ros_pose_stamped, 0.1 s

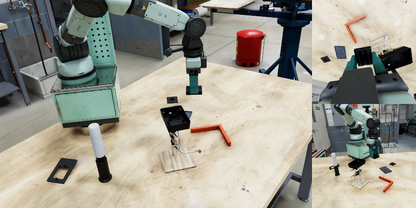R 220 431 249, 0 0 -100, 99 -17 0, 47. Camera 1174 269 727, -87 2 -49, 7 99 -9
pose: {position: {x: 0.2200, y: 0.4306, z: 0.2486}, orientation: {x: -0.764, y: -0.645, z: 0.001, w: 0.002}}
gripper: {position: 0.0470}

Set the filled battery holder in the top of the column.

pose: {position: {x: 0.2353, y: 0.4213, z: 0.2616}, orientation: {x: -0.815, y: -0.579, z: 0.001, w: 0.002}}
gripper: {position: 0.0402}
